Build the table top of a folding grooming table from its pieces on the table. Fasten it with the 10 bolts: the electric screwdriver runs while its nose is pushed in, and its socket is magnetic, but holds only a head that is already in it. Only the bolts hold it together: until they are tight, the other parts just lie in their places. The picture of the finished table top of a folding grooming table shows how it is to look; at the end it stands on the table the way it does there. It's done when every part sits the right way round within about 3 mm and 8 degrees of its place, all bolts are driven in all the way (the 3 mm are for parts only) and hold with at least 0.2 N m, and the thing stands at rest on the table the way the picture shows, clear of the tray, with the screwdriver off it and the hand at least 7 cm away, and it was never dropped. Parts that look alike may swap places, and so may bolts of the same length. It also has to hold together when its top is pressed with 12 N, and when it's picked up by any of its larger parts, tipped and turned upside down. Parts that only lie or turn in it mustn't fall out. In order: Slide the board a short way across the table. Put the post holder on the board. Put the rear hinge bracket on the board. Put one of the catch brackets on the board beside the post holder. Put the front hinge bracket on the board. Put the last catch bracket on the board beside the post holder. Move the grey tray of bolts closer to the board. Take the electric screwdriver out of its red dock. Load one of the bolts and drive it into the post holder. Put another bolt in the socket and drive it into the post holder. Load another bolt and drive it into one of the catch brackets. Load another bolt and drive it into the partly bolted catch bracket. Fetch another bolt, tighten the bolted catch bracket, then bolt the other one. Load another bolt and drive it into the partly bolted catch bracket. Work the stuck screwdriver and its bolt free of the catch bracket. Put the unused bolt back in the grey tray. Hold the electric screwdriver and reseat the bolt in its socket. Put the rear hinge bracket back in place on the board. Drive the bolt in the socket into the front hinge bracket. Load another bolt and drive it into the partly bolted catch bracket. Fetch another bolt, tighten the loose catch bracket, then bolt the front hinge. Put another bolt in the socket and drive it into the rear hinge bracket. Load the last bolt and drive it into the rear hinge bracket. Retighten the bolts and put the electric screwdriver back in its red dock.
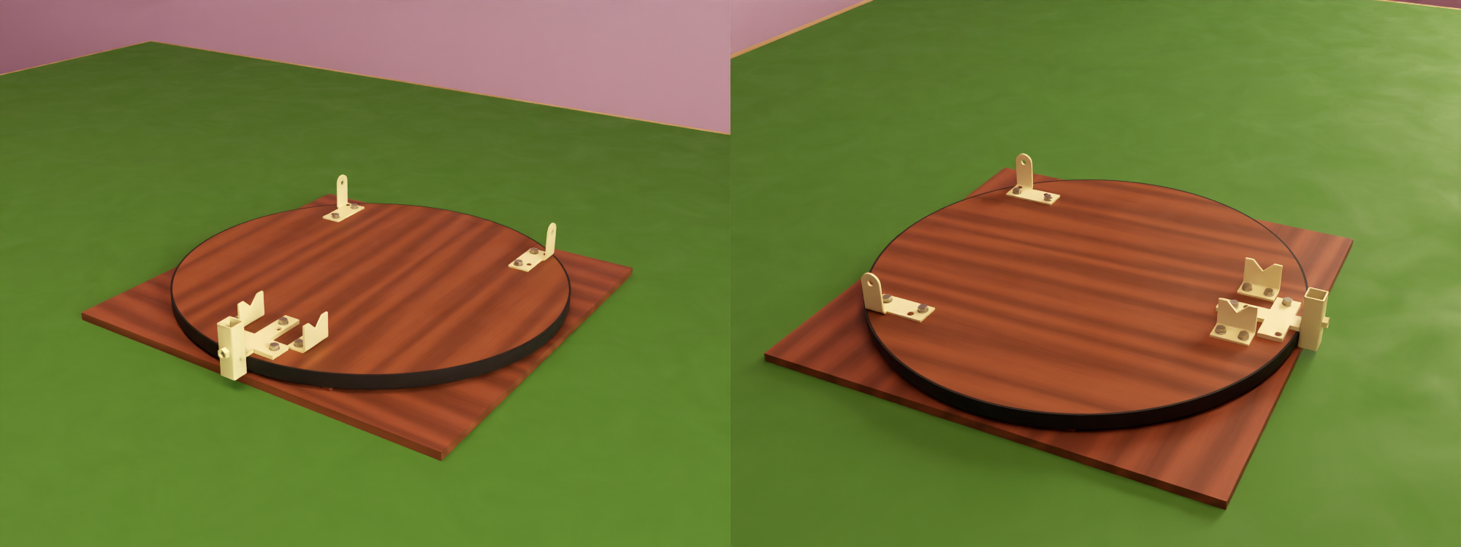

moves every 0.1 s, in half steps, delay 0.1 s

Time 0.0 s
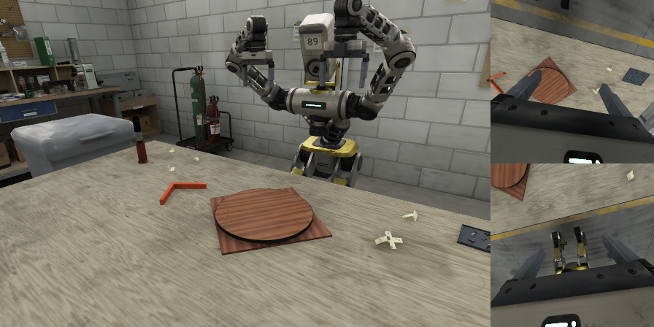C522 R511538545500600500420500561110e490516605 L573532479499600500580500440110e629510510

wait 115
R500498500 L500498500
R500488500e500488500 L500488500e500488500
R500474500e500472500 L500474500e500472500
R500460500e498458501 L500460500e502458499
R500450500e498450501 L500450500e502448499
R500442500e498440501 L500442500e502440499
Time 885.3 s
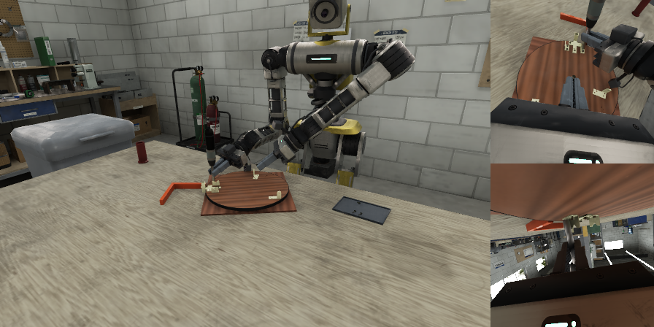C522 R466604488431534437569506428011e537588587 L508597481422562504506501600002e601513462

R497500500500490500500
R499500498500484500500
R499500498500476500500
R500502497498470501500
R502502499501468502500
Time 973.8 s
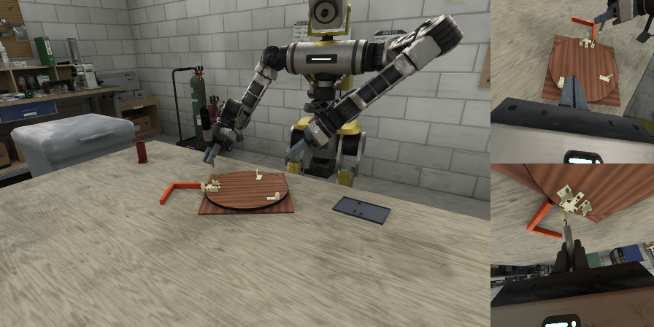C522 R463592486456574449576500435010e492577581 L530582466424565507510501600002e626499458

L517496527498514484500
L523498525497512482500
L525500521496512481500e483462515
L529502516496510481500
L537506513495510479500
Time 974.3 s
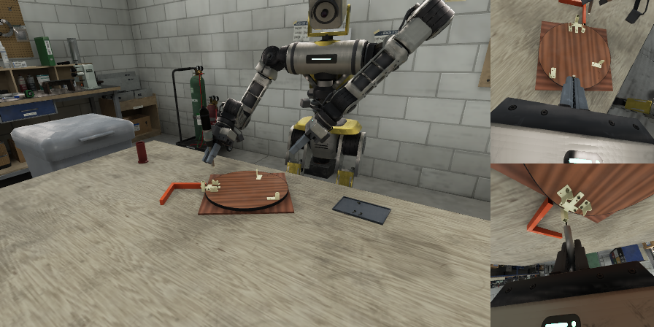C522 R463592486456574449576500435010e492577581 L535581472435574513521501598002e621488462

L536506508496506481500e506486505
L535508504497504482500e519502496
L538510497497502482500e529514492
L541512495497502482500e544530485
L547516490495500479500e560552481
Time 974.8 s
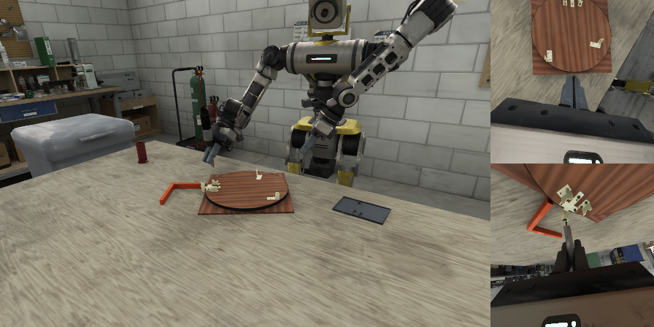C522 R463592486456573449576500435010e492577581 L544583474449585514527500596002e623485462

R501498502 L553516481493496478500e570568481
L559518472493492478500e572572487
L566518464493488478500e570570494
L573520457494484475500e564568500
L579520449496480474500e562562507
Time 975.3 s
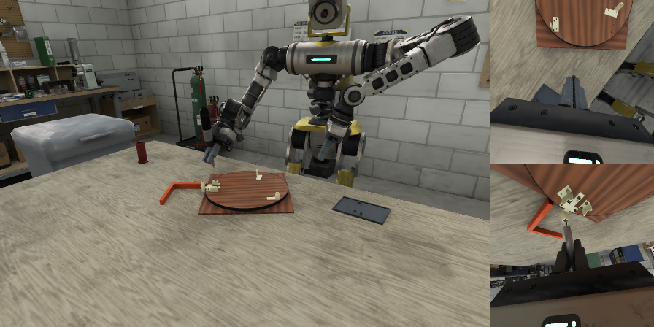C522 R463592486456574449576500435010e492577582 L559587468467594507522500598002e641502458

L585518443497476475500e558554512
Re502500499 L587512439497474475500e553544516
L588506441500472476500e547534517
Re499504498 L583502444501472477500e540526518
L572496450501474482500
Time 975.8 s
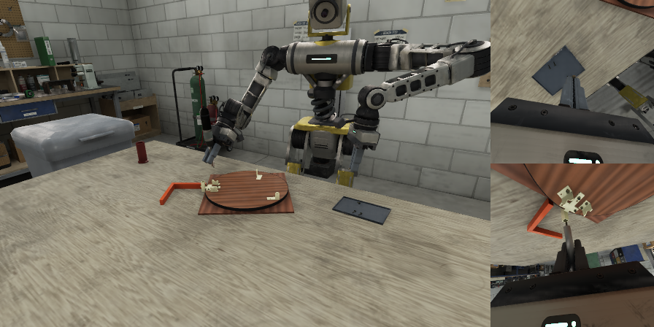C522 R463593486456574449576500435010e492578581 L582591453488599500499500600002e656515462

L561496461501480487500e524508512
L541498475500486490500
L521498487501492494500
L506498495
hold
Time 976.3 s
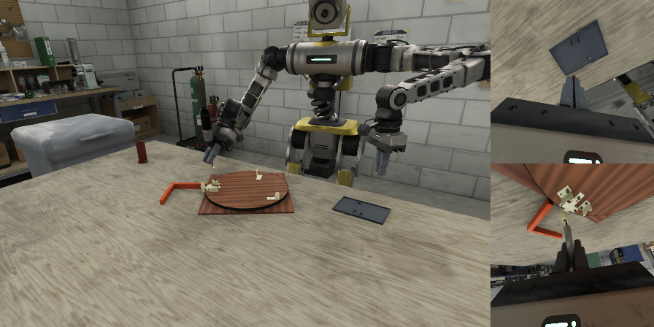C522 R463592486456574449576500435010e492577581 L595590444500600500483500598002e662518465

hold
hold
hold
hold
hold
